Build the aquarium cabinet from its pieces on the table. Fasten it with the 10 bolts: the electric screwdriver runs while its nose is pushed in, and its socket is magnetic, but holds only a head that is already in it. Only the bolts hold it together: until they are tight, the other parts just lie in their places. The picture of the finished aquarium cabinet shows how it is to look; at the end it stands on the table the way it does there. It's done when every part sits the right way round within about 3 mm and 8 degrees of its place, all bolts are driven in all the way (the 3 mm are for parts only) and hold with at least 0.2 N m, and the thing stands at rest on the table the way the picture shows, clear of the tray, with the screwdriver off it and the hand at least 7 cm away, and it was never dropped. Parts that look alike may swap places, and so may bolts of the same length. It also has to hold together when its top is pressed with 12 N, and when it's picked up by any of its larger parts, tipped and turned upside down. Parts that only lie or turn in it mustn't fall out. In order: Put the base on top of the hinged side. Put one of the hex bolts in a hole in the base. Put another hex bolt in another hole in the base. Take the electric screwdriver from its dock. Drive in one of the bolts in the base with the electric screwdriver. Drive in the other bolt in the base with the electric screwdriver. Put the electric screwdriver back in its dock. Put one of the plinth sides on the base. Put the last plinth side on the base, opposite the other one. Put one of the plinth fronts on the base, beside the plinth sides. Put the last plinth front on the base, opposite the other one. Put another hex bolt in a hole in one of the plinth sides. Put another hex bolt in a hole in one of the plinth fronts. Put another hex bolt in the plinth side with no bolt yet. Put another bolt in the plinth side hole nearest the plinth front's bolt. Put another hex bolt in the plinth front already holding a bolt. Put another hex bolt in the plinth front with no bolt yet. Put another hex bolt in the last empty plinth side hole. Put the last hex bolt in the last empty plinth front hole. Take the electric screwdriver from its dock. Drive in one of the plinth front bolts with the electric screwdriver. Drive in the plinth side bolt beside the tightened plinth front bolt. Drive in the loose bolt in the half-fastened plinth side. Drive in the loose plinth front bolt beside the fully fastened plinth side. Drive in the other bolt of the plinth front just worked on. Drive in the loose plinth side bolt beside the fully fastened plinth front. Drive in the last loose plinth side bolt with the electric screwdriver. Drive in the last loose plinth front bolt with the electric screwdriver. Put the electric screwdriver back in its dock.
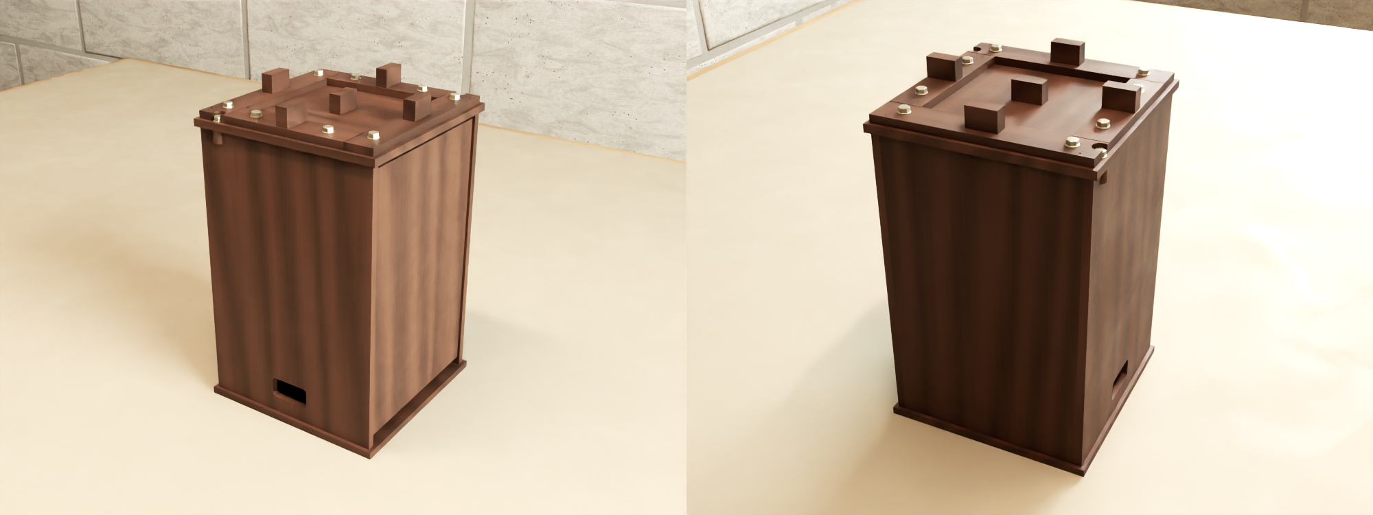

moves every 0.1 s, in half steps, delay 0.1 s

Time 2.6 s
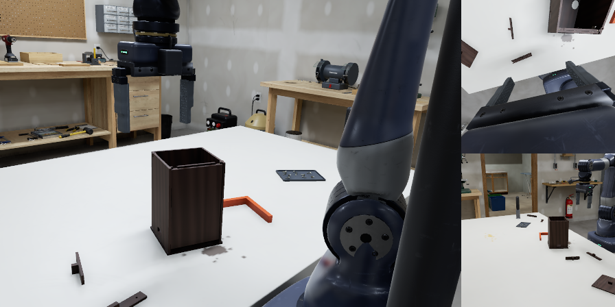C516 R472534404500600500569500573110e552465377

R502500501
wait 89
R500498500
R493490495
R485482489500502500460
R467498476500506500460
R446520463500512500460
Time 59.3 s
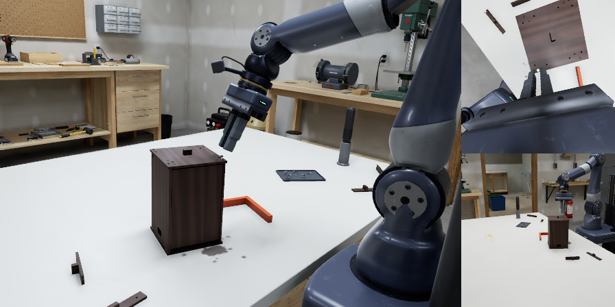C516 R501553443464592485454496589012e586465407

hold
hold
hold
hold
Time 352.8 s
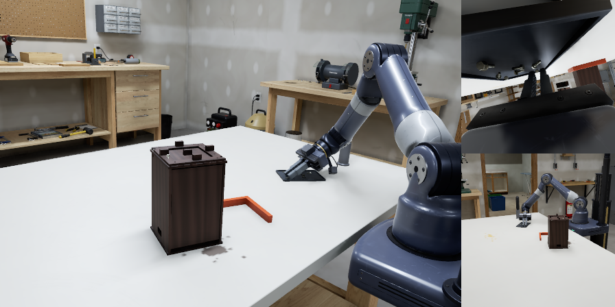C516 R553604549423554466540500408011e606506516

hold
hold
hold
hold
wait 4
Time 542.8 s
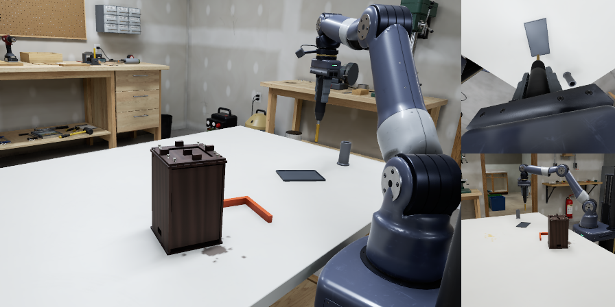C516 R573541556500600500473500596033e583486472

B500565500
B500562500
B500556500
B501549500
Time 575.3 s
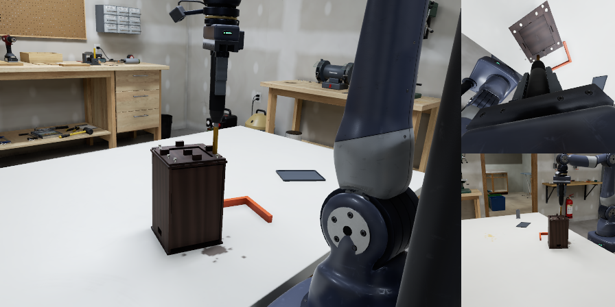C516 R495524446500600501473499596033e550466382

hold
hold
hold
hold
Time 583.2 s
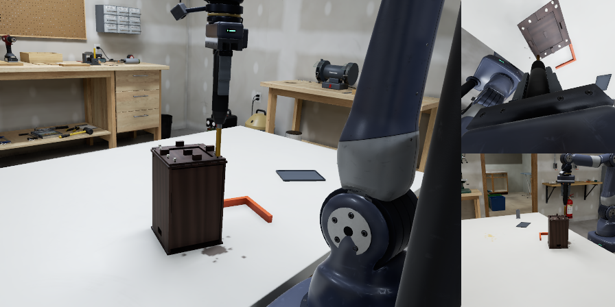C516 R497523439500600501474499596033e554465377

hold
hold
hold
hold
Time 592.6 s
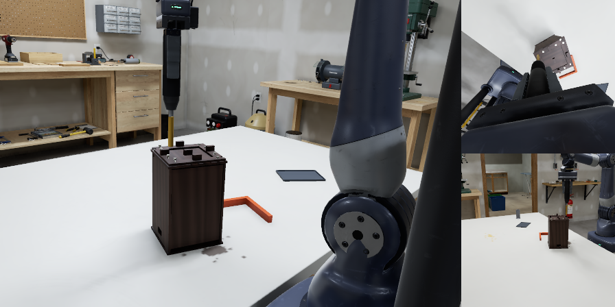C516 R474516430500600500473500596033e544466383

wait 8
R504500500
R507508499
R510512498501502498500
R510514498
R507514499
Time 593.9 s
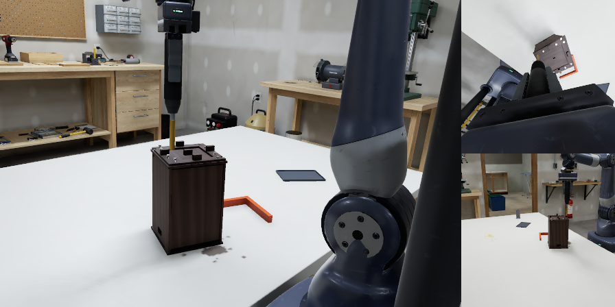C516 R475518430500600500474500596033e545466383

R507514499
R504510500
R503504499
R502502501
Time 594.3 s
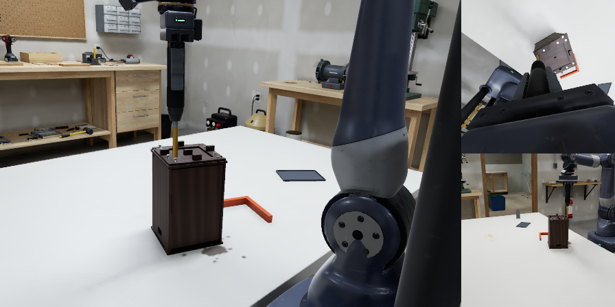C516 R476521429501600500474500597033e546466382

R502502501
hold
R503500499
hold
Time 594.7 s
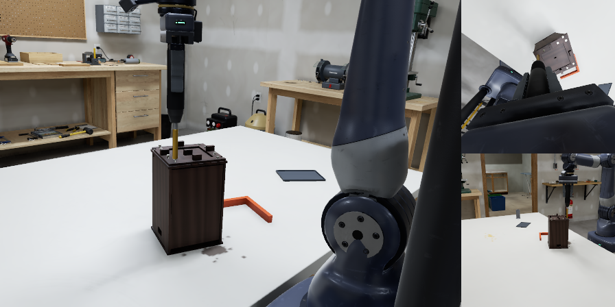C516 R476522429501600500474500597033e546466382

R501496498
R501498498
hold
hold
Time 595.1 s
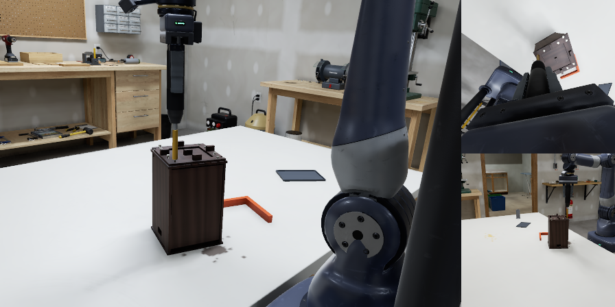C516 R476522429501600500474500597033e546466382

R502500501
R502502501
R502504501
R502506501
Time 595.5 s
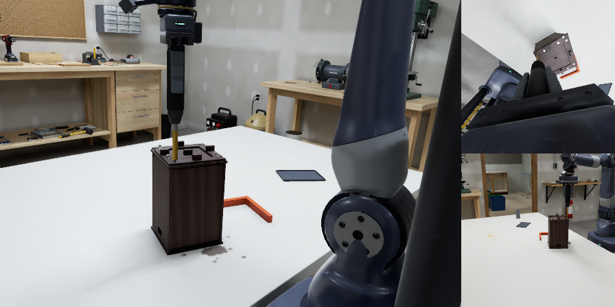C516 R476522429501600500474500597033e546466382

R502508501
R502510501
hold
R502510501
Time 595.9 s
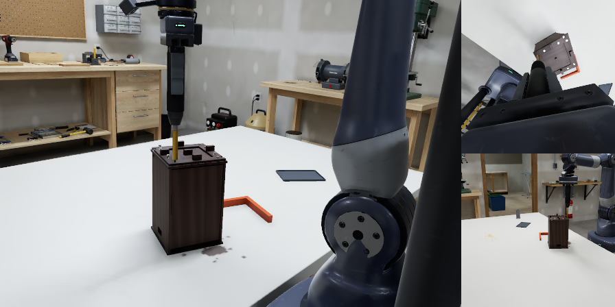C516 R476523429500600500474500597033e546466382

hold
R502510501
hold
hold
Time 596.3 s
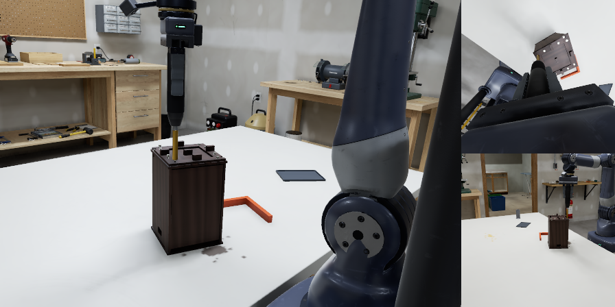C516 R476523429500600500474500597033e546466382

R502510501
hold
R500512500
hold
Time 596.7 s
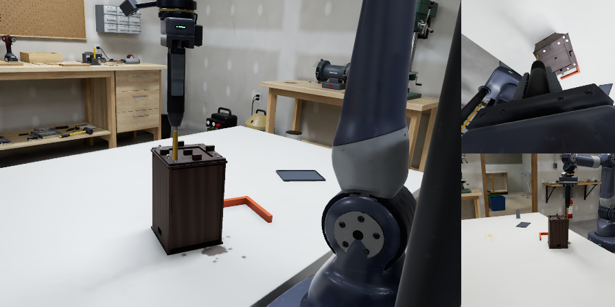C516 R476523429500600500474500597033e546466382

hold
hold
R502510501
hold
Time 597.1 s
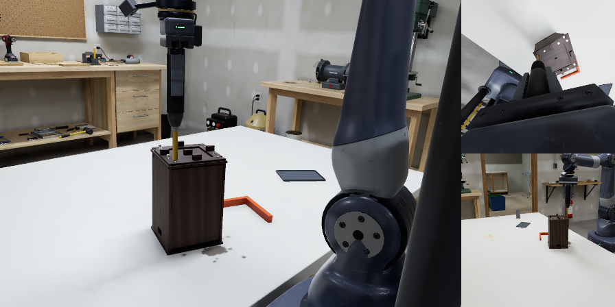C516 R476523429500600500474500597033e546466382

hold
R502512501
R502516501
R502522501
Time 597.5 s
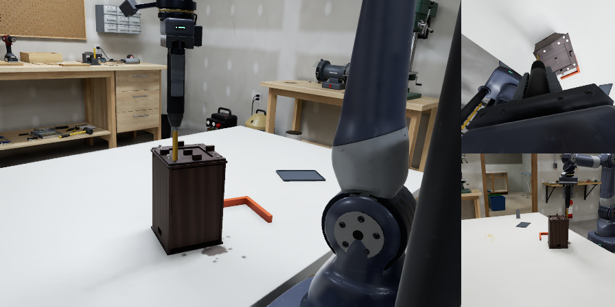C516 R476524429500600500474500597033e546466382

R500526500
hold
R499528502
hold
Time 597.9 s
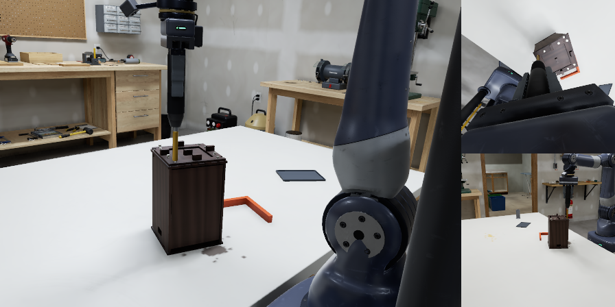C516 R476524429500600501474499597033e546466382

hold
hold
hold
R502528501
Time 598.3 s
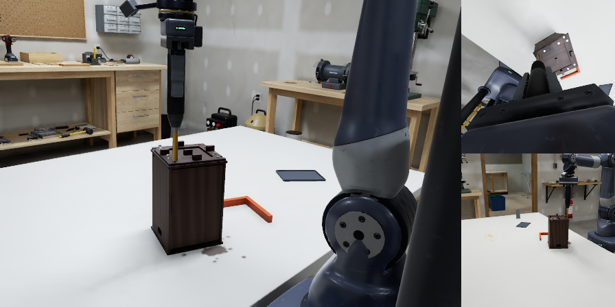C516 R476524429500600500474500597033e546466382

hold
hold
R499530502
hold
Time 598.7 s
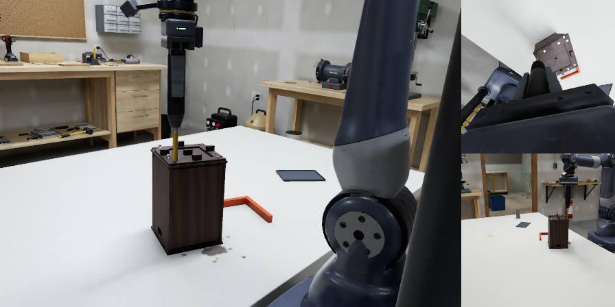C516 R476524429500600501474499597033e546466382

R499528502
hold
hold
hold
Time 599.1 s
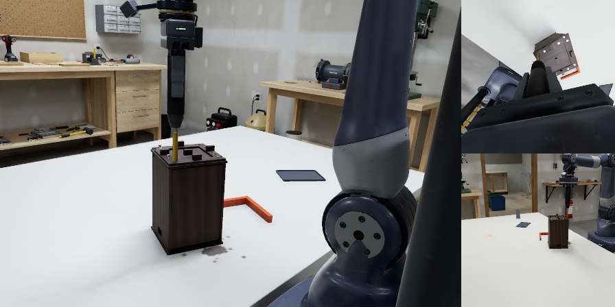C516 R476524429500600500474500597033e546466382

hold
hold
hold
R502528501
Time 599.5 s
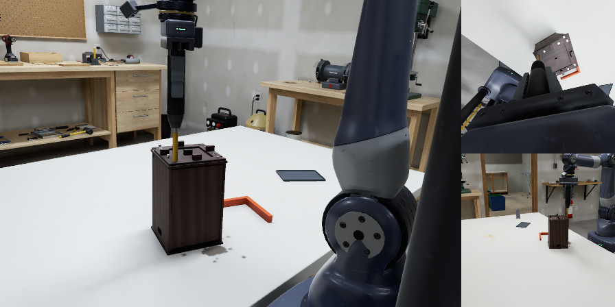C516 R476524429500600500474500597033e546466382

hold
hold
R499530502
hold
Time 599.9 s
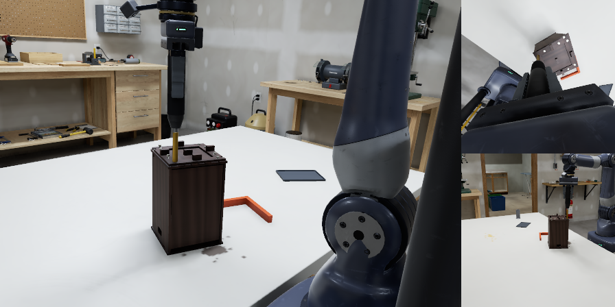C516 R476524429500600500474500597033e546466382

hold
hold
hold
hold
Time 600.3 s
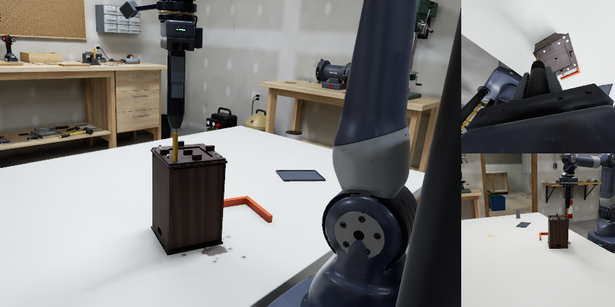C516 R476524429500600500473500596033e546466382

hold
hold
hold
hold
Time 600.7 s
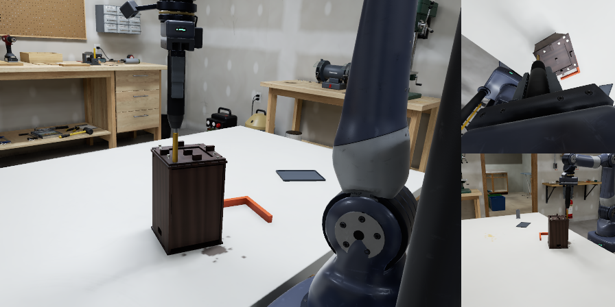C516 R476524429500600500474500596033e546466382

hold
hold
hold
R500526500
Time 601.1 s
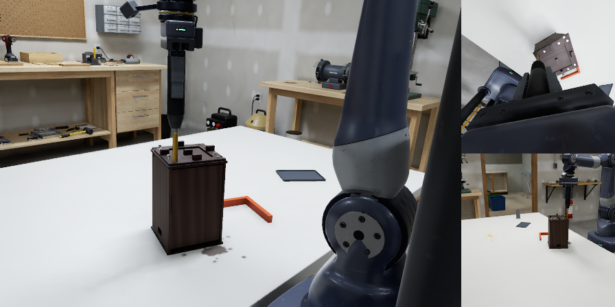C516 R476524429500600500474500597033e546466382

R502512501498494499500
R502494501498490499500
R502464501500492500500
R502444501
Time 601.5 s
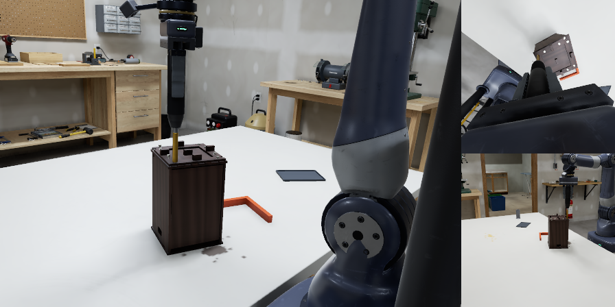C516 R476523429500600500470500595033e546466382

R500448500500498500500
R497472503
R482486516500504500500
R470490528500508500500
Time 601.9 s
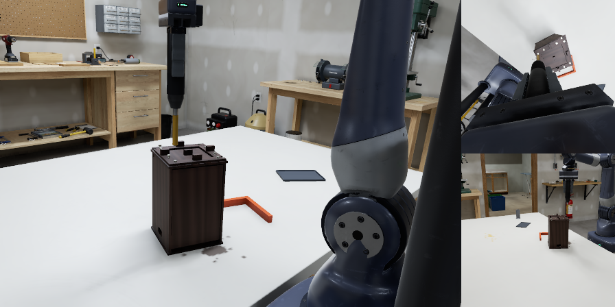C516 R476515429500600500468500595033e545466383

R471502526498508499500
R481512518
R494510508
hold
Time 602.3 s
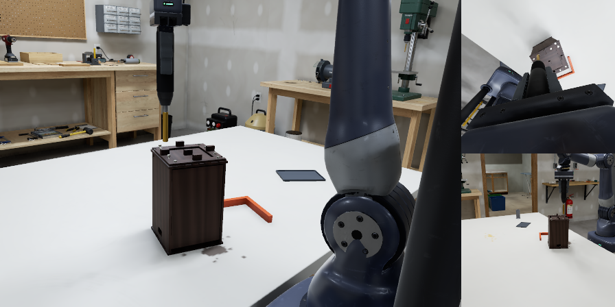C516 R470515434501600499473501596033e539468387

hold
hold
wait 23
R503500499
R505506498502502501500
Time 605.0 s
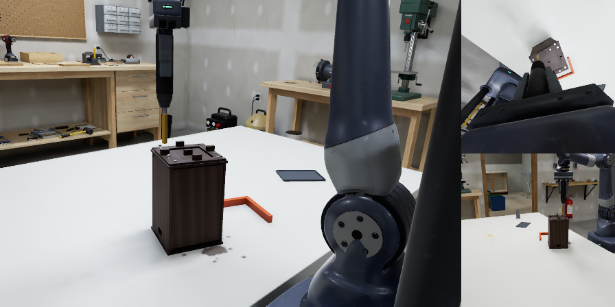C516 R470516435501600499473501596033e538468387

R509512500
R512514499502500501500
R511514500
R509514500
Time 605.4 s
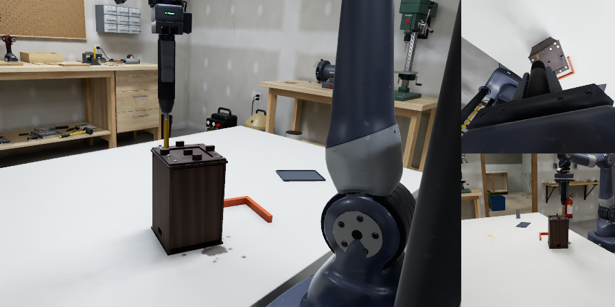C516 R471518434500600500474500596033e540467386

R504510500
R503506499
R503502499
hold
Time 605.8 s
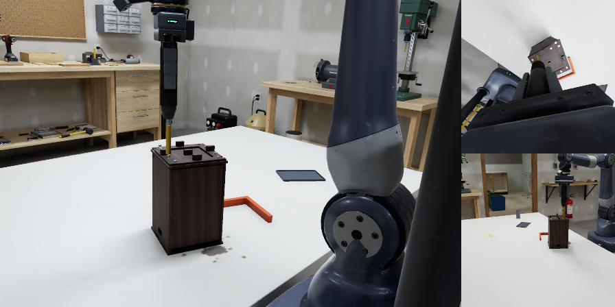C516 R472521434500600501474500596033e541467386

R502500501
R500500500
hold
R501498498
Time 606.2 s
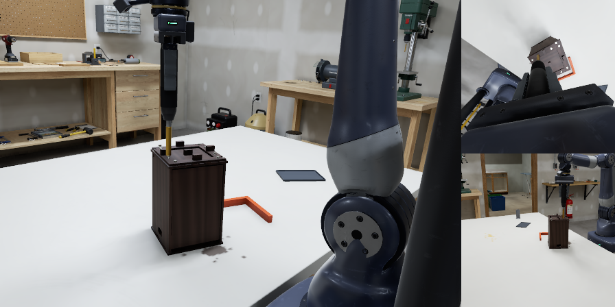C516 R472522434500600501474500596033e541467386

R501498498
hold
R502500501
hold
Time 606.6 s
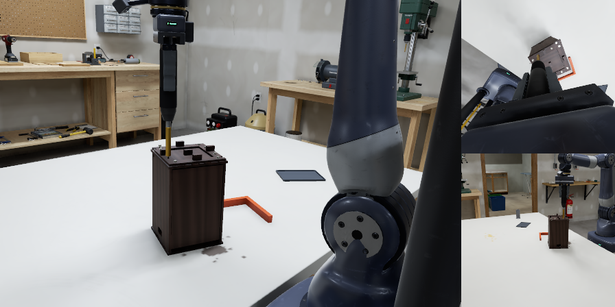C516 R472522434501600501474499596033e541467386

R502500501
R502504501
R502506501
R500508500
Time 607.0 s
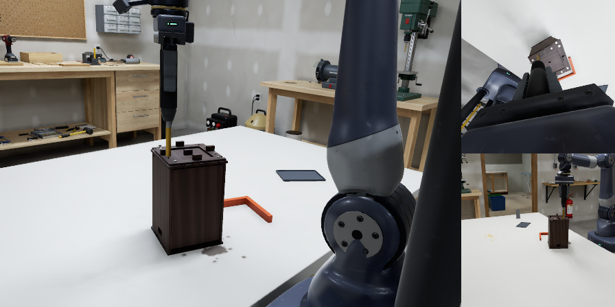C516 R472522434500600501474500596033e541467386

R500508500
R500508500
R502510501
hold
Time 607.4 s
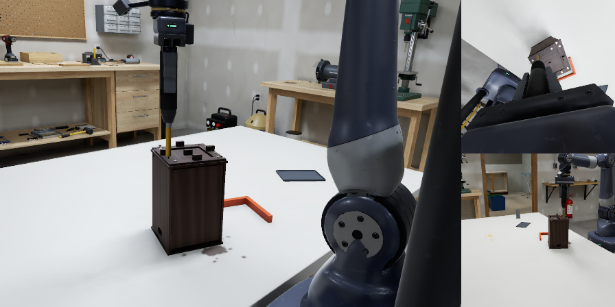C516 R472523434501600501474499596033e541467386

R500510500
R500510500
hold
hold
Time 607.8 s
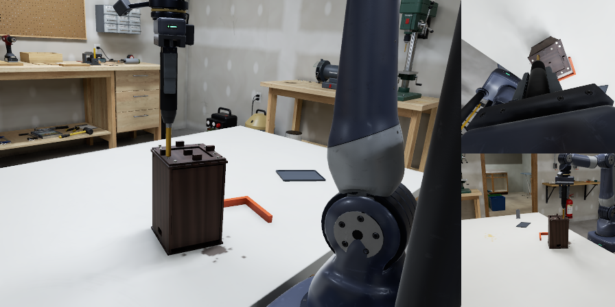C516 R472523434500600501474499596033e541467385

hold
R500512500
hold
hold
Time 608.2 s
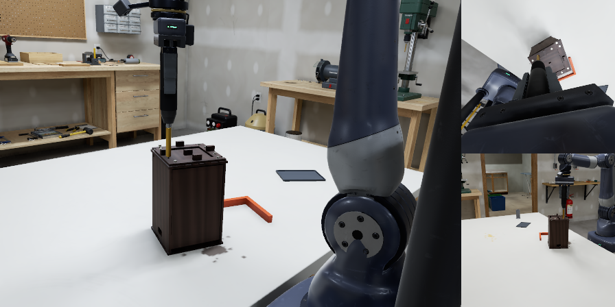C516 R472523434500600501474499596033e541467385

hold
hold
hold
hold
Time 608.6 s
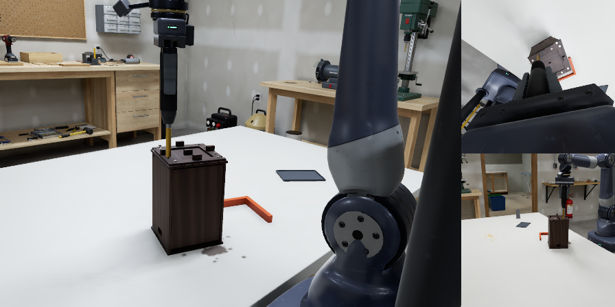C516 R472523434500600501474499596033e541467385

hold
R501514503
R501520503
R500524500
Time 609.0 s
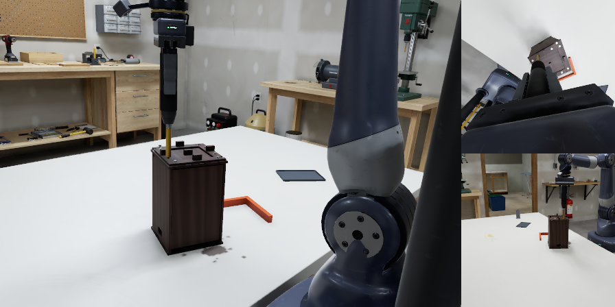C516 R472524434500600501474499596033e541467385

R500526500
R499528502
hold
R499528502
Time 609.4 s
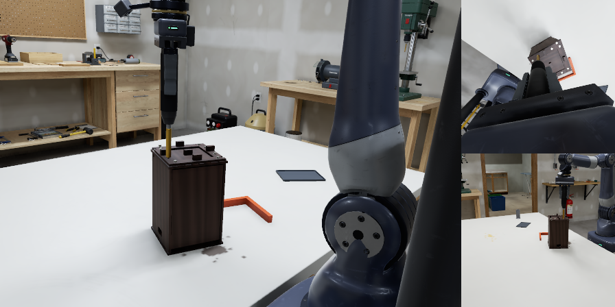C516 R472524434500600501474499596033e541467385

hold
R499530502
hold
R499528502
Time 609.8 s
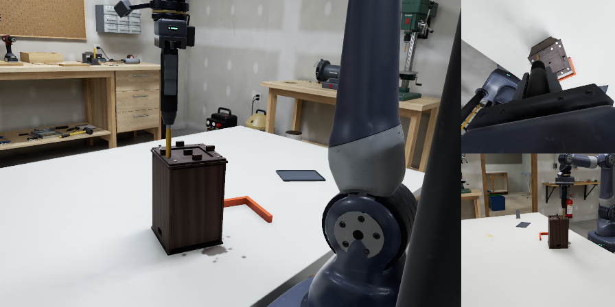C516 R472524434500600501474499596033e541467385

hold
R499528502
R499530502
hold
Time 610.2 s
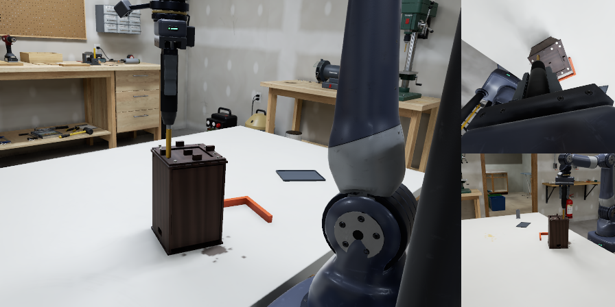C516 R472524434500600501474499596033e541467385

hold
R499528502
hold
R499528502
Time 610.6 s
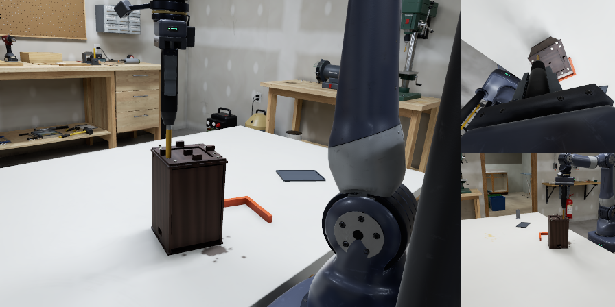C516 R472524434500600501474499596033e541467385

R499530502
hold
hold
hold
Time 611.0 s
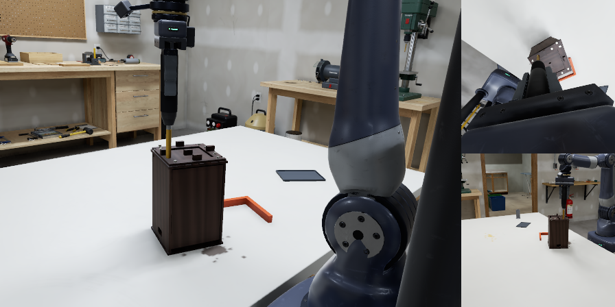C516 R472524434500600501474499596033e541467385

hold
hold
hold
hold
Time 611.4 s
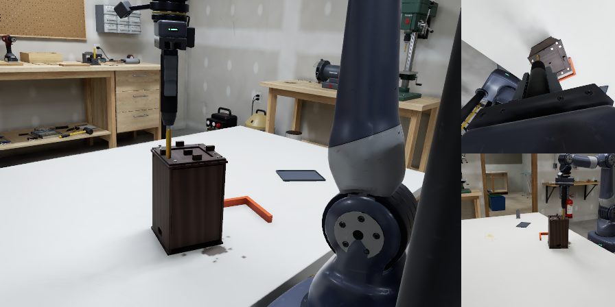C516 R472524434500600501474499596033e541467385

hold
R499530502
hold
hold
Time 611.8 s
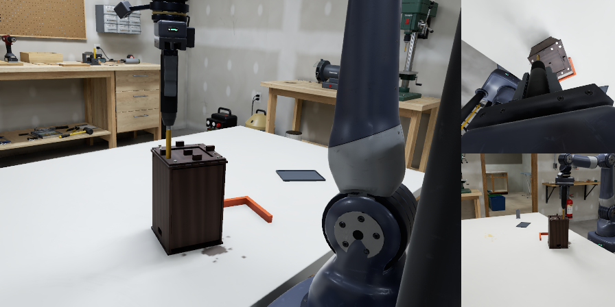C516 R472524434500600501473499596033e541467385

hold
hold
hold
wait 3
R499520502498498499500
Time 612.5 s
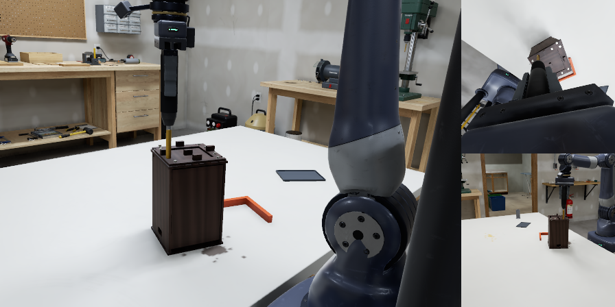C516 R472524434500600501474499596033e541467385

R499504502498492499500
R500480500500492500500
R502450501500494500500
R503442499
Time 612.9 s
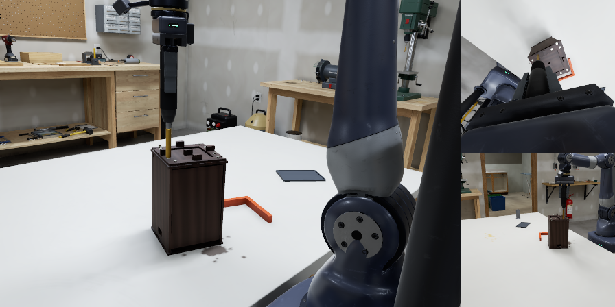C516 R472522434500600501469500595033e541467386

R503460499
R495480511
R481488533500502500500
R471492546498506499500
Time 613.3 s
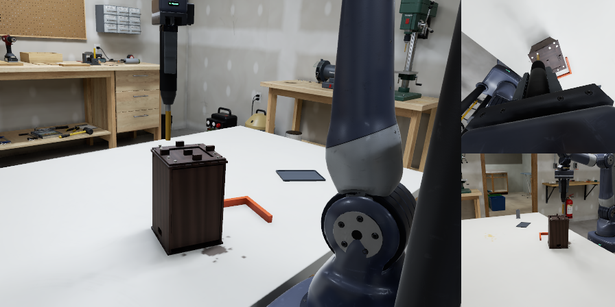C516 R471514436500600500469500595033e540467386

R470498548498508499500
R476504540500506500500
R485512524
R493510510
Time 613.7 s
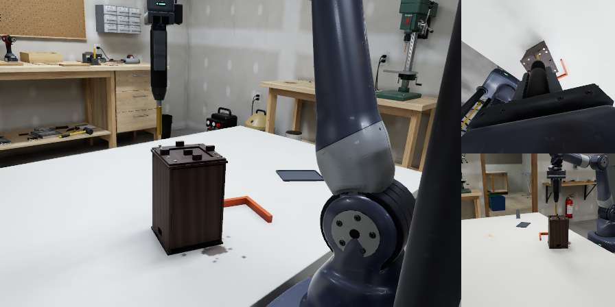C516 R465514445501600499473501596033e531471394

hold
R502498501
hold
R503498499
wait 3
